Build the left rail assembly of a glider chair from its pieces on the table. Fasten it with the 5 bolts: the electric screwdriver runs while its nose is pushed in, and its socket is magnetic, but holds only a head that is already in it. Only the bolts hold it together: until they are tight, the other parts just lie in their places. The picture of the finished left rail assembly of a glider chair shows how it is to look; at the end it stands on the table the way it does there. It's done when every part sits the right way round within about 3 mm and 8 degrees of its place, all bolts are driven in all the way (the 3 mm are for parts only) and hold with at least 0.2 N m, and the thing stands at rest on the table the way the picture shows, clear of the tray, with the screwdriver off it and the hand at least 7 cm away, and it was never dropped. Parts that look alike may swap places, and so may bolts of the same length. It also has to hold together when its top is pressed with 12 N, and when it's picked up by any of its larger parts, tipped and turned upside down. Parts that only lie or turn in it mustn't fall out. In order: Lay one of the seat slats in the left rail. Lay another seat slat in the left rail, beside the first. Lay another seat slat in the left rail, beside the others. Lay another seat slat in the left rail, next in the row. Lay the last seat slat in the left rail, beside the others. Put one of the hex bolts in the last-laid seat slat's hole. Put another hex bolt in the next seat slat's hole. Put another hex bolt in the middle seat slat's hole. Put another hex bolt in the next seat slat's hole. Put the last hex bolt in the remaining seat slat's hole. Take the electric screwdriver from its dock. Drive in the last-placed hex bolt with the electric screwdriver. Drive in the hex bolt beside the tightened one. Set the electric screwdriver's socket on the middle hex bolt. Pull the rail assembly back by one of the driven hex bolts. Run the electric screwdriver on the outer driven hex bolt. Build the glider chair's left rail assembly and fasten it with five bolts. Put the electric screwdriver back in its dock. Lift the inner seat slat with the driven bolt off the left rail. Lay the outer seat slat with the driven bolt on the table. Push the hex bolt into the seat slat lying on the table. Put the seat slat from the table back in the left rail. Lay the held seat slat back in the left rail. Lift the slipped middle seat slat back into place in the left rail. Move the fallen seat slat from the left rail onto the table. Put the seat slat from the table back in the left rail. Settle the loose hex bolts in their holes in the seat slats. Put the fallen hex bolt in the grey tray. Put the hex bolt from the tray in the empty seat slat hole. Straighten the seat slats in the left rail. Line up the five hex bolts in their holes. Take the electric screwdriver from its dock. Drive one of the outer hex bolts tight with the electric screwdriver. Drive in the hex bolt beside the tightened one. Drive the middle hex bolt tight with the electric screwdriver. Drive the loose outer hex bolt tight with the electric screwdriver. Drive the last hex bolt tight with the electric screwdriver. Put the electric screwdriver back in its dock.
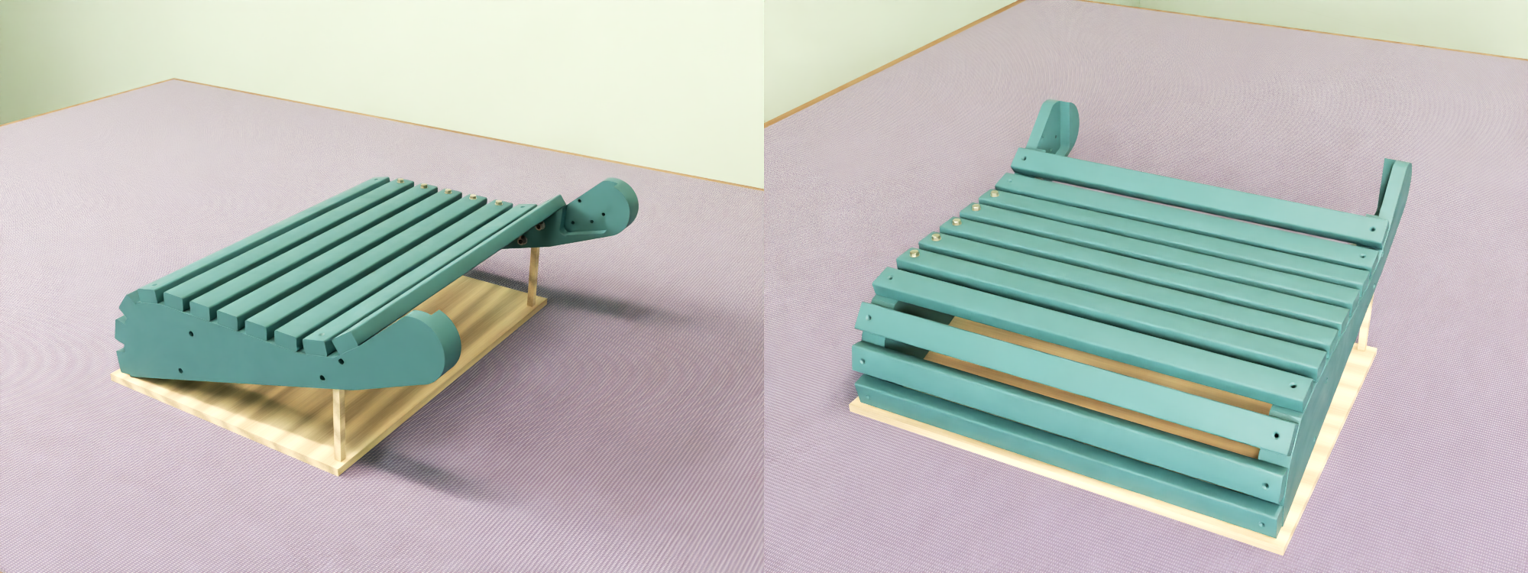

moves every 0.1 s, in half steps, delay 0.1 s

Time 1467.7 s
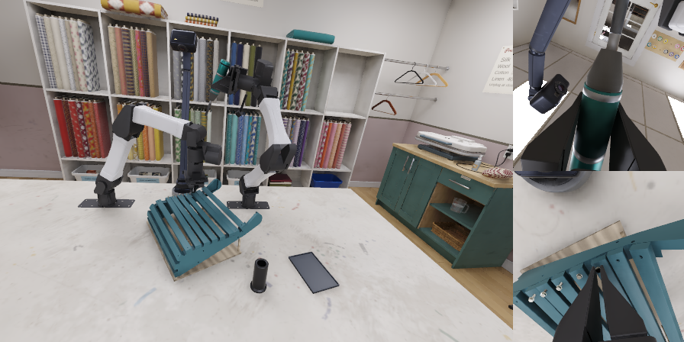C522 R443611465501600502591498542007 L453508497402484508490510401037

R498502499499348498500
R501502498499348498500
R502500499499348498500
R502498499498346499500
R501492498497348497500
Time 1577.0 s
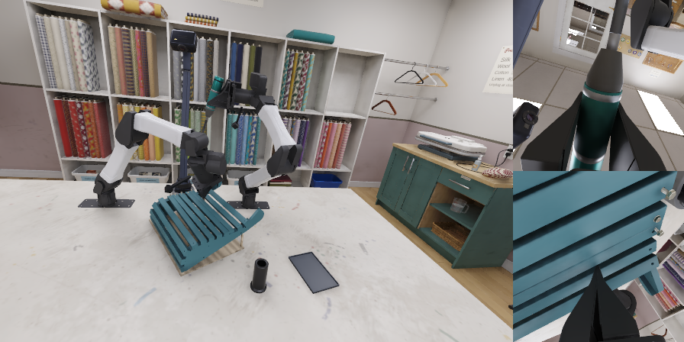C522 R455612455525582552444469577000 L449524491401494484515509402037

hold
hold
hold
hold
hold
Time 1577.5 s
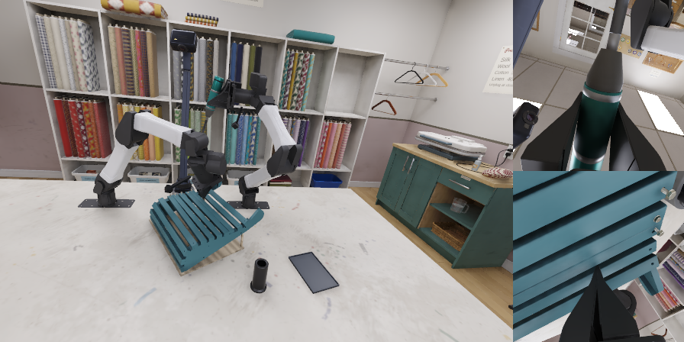C522 R455612455525582552444469577000 L449524491401494484515509402037

hold
hold
hold
hold
hold
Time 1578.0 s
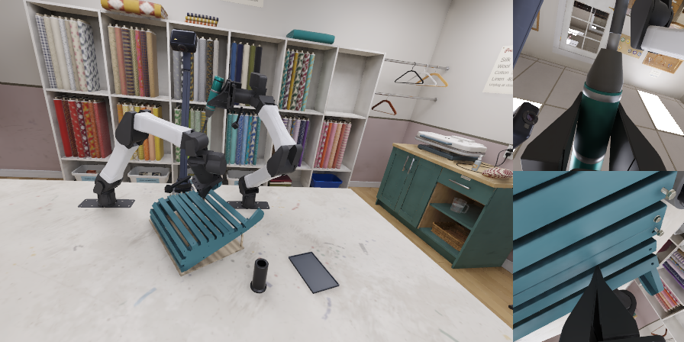C522 R455612455525582552444469577000 L449524491401494484515509402037

hold
hold
hold
hold
hold
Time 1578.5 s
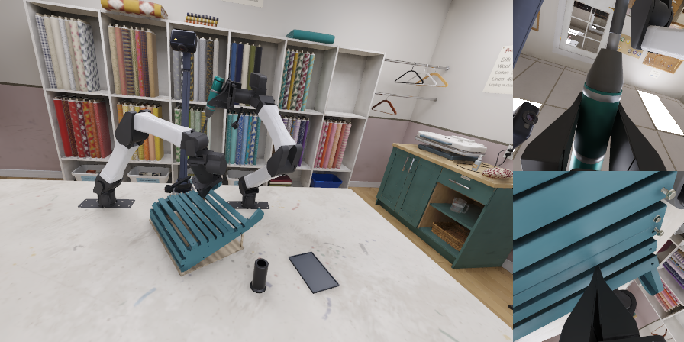C522 R455612455525582552444469577000 L449524491401494484515509402037

hold
hold
hold
hold
hold
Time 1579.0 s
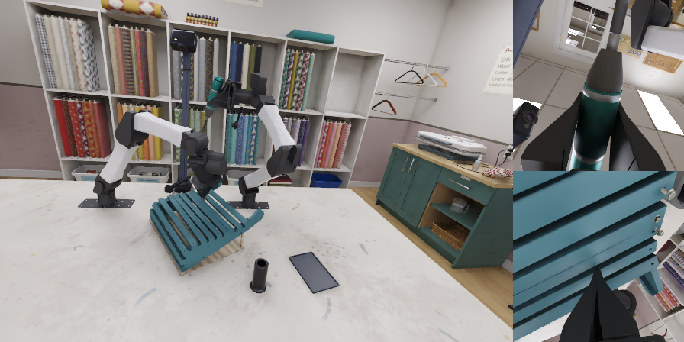C522 R455612455525582552444469577000 L449524491401494484515509402037

hold
hold
hold
hold
hold
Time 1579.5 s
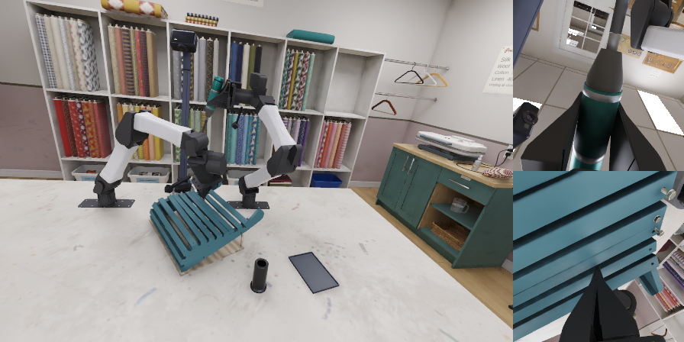C522 R455612455525582552444469577000 L449524491401494484515509402037

hold
hold
hold
hold
hold
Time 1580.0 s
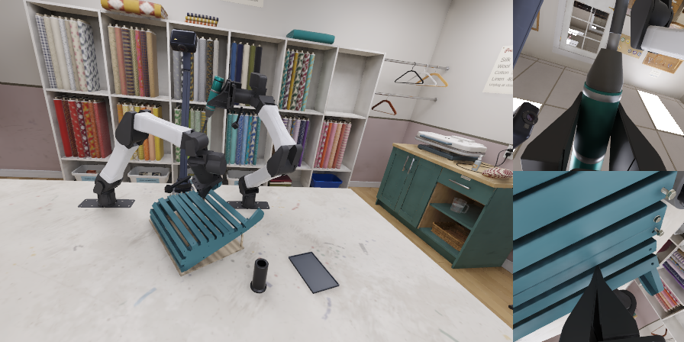C522 R455612455525582552444469577000 L449524491401494484515509402037

hold
hold
hold
hold
hold
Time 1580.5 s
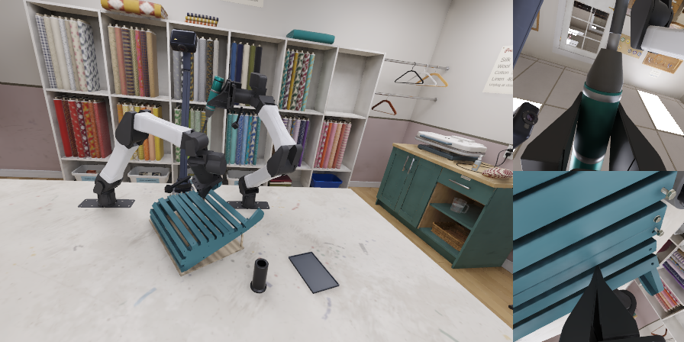C522 R455612455525582552444469577000 L449524491401494484515509402037

hold
hold
hold
hold
hold
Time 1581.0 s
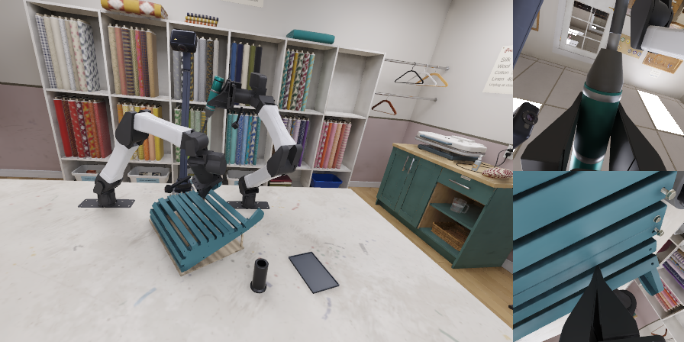C522 R455612455525582552444469577000 L449524491401494484515509402037

hold
hold
hold
hold
hold
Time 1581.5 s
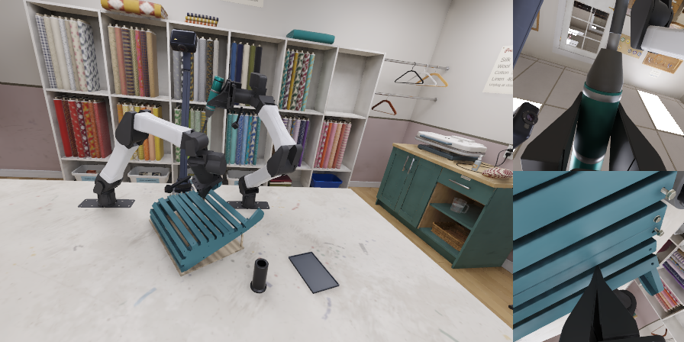C522 R455612455525582552444469577000 L449524491401494484515509402037

hold
hold
hold
hold
hold
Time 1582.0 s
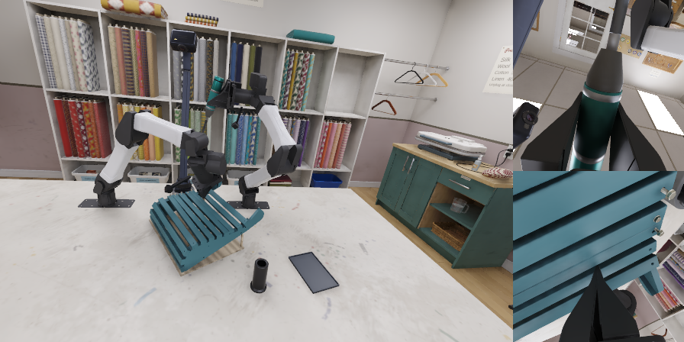C522 R455612455525582552444469577000 L449524491401494484515509402037

hold
hold
hold
hold
hold
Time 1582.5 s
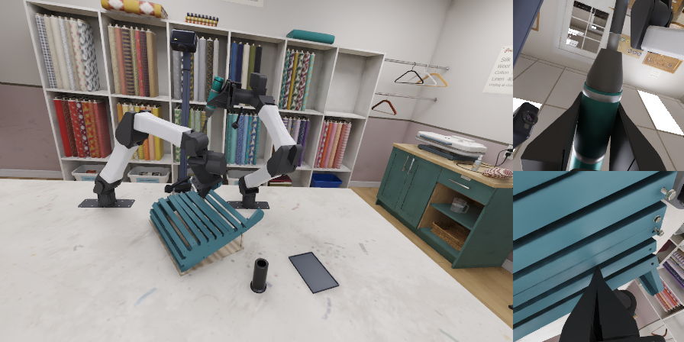C522 R455612455525582552444469577000 L449524491401494484515509402037

hold
hold
hold
hold
hold
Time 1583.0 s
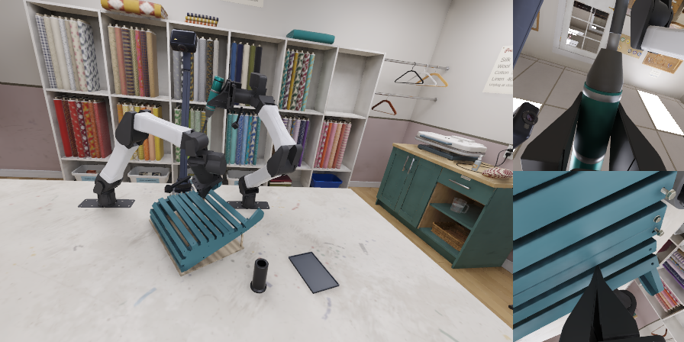C522 R455612455525582552444469577000 L449524491401494484515509402037

hold
hold
hold
hold
hold
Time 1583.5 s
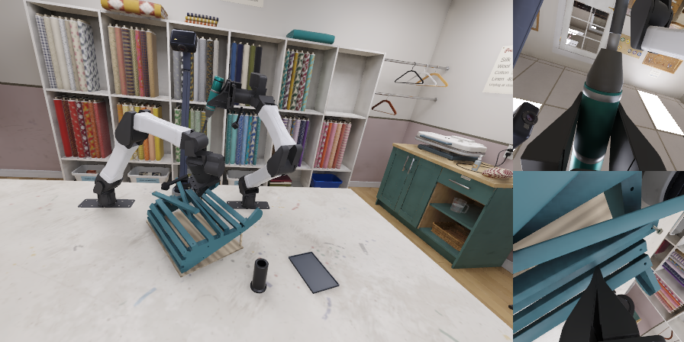C522 R451611456520582554449462577000 L449524491401494484515509402037

hold
hold
hold
hold
hold
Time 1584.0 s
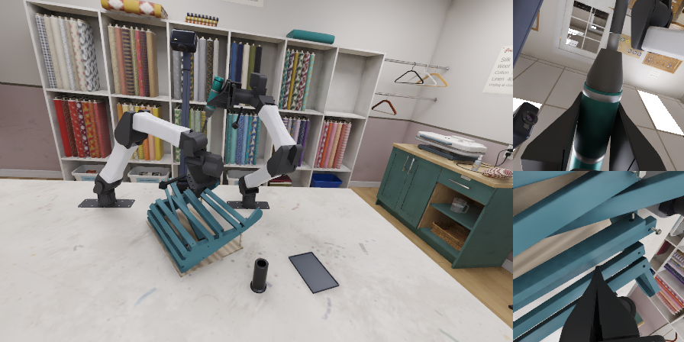C522 R449611456519582553450462577000 L449524491401494484516509402037

hold
hold
hold
hold
hold
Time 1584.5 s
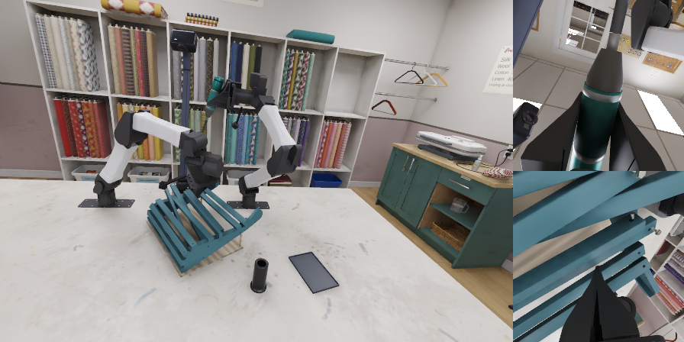C522 R449611456519582553450462577000 L449524491401494484516509402037

hold
hold
hold
hold
hold
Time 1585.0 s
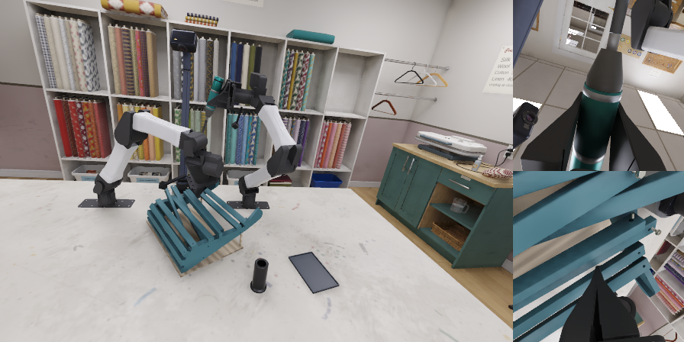C522 R449611456519582553450462577000 L449524491401494484516509402037

hold
hold
hold
hold
hold
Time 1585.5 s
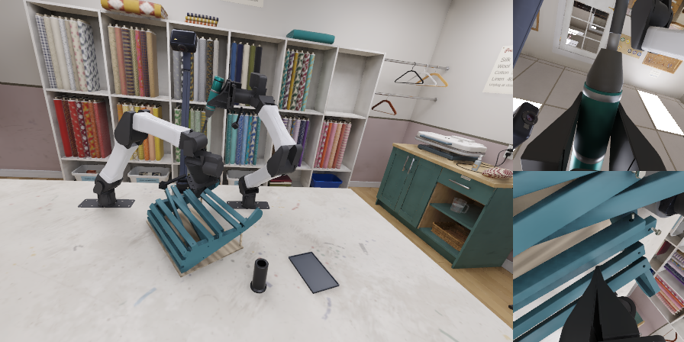C522 R449611456519582553450462577000 L449524491401494484516509402037

hold
hold
hold
hold
hold
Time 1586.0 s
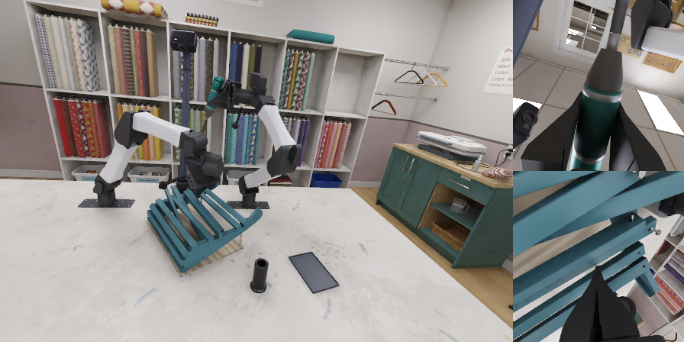C522 R449611456519582553450462577000 L449524491401494484516509402037

hold
hold
hold
hold
hold
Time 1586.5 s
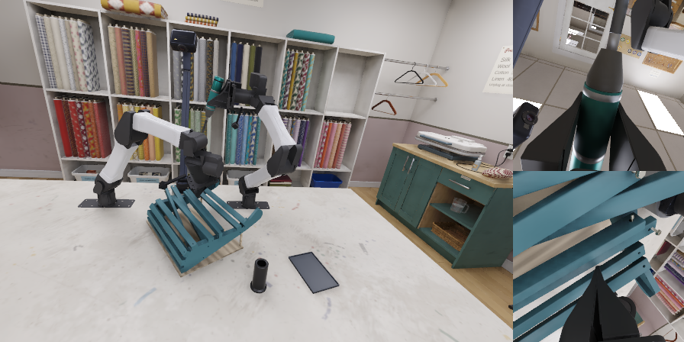C522 R449611456519582553450462577000 L449524491401494484516509402037

hold
R466562467482498526500
R485558473483498516500
R508552479487496502500
R518544482488496497500
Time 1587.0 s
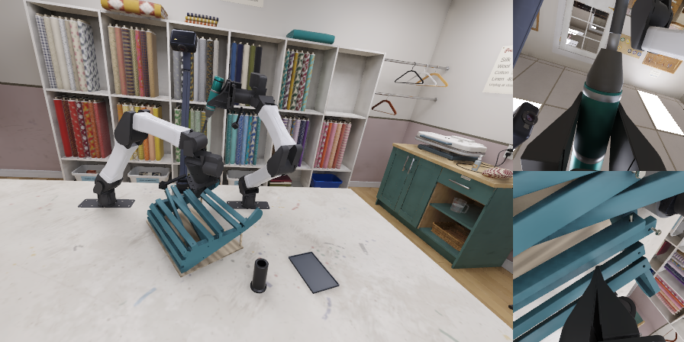C522 R449611456519582553450462577000 L449524491401494484516509402037

R521538485489496495500
R522528488492496491500
R524520490495496488500
R527512493496498486500
R529502494496498484500
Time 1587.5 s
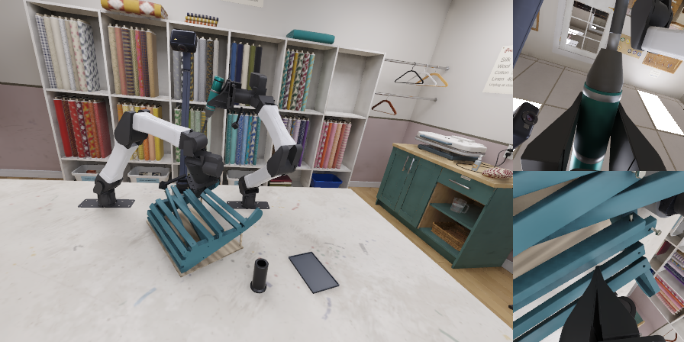C522 R450611456520582554449462577000 L449524491401494484516509402037

R535494496495498480500
R541484495496498478500
R544490500498496479500
R538498507500496487500
R532496512
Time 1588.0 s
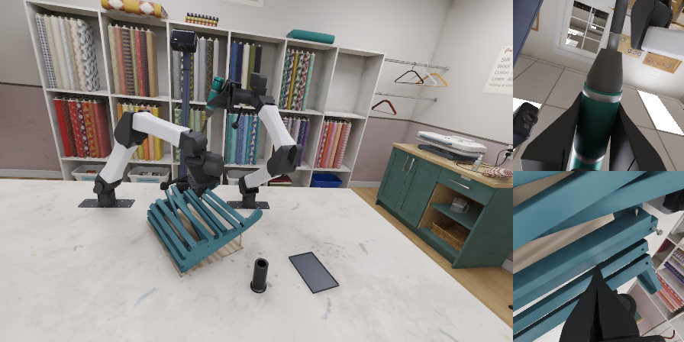C522 R452611456523581554448464577000 L449524491401494484516509402037

R528490512500494494500
R522484511498498499500
R511482505494504507516
R496468505490516512500
R483454508487528517500
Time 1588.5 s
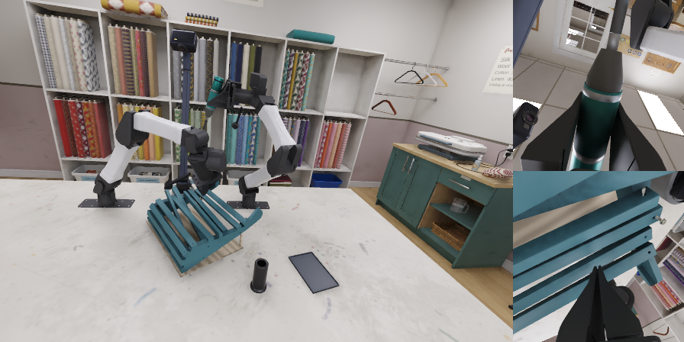C522 R456608457526581553445468577013 L449524491401494484516509402037

R476454510485540523500
R473456513486548527500
R471456514483554528500
R468458516483558530500
R466466517482560532500
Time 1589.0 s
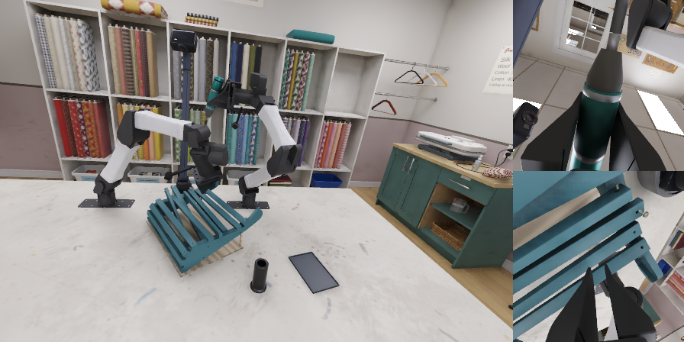C522 R454605459524586545461466585016 L449524491401494484516509402037

R463474518484562535500
R463480518484564535500
R464480516482564534500
R463482518480566532500
R461482518480566532500
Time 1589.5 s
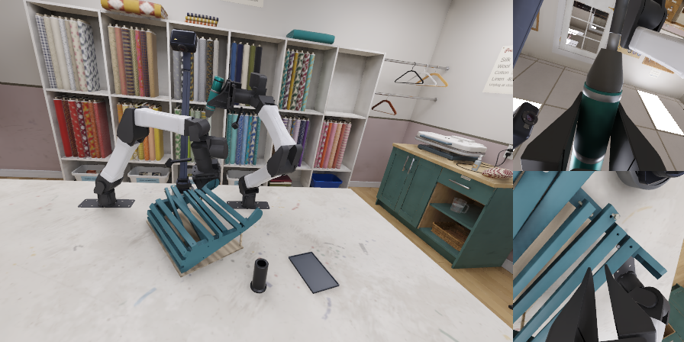C522 R450603462519593533492468595016 L449525491401494484516509402037

R463484518479566529500
R461486518479566527500
R459492517478566527500
R459494519478566527500
R459496517476566526500
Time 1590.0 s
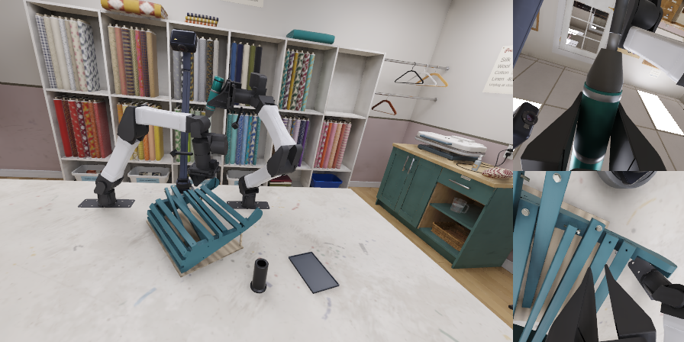C522 R446602465513597519526478594016 L449525491401494484516509402037

R461498518474564524500
R469504514478556519500
R479510508480546511500
R486512504
R494512500489524501500
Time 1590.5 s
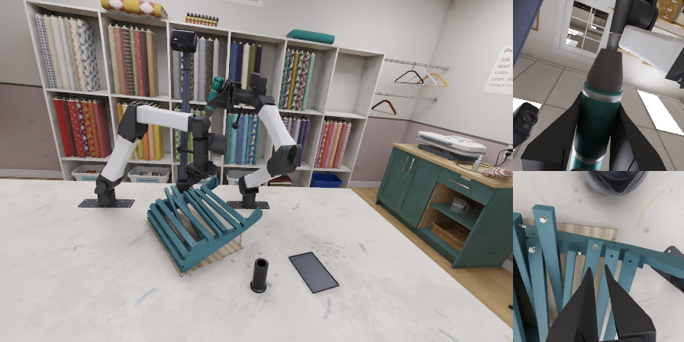C522 R442604468504600506554493584016 L449525491401494484516509402037

hold
R504500499
hold
hold
hold
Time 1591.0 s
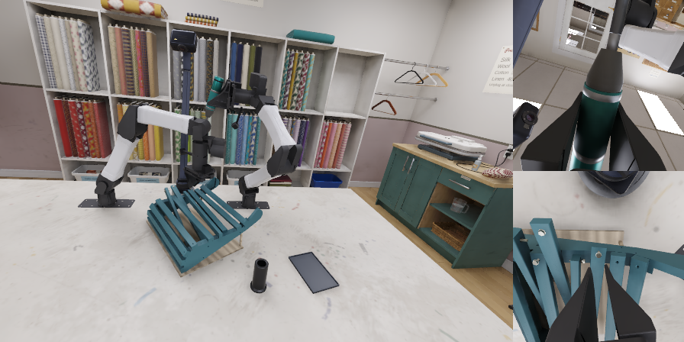C522 R441607468501600503561497579016 L449525491401494484516509402037

hold
hold
hold
hold
hold
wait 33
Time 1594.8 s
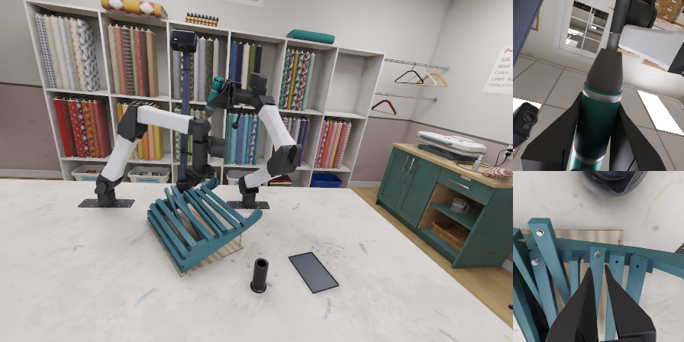C522 R441607468501600503562497579016 L449525491401494484516509402037

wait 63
L506446487525498520500
L508420479530496526500
L511390462534488535500
L518360441537480544500
L525334422537474552500
L535322408531468559500
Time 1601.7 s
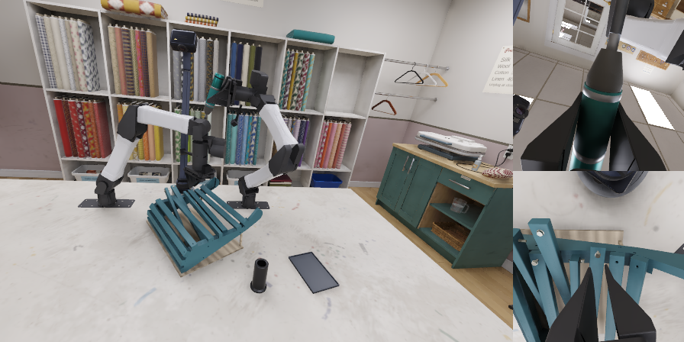C522 R441607468501600503562497579016 L449520487403491477522515404037

L544322407522466561500
L550330417512466560500
L548342431498470556500
L545352440488468549500
L542360443477466543500
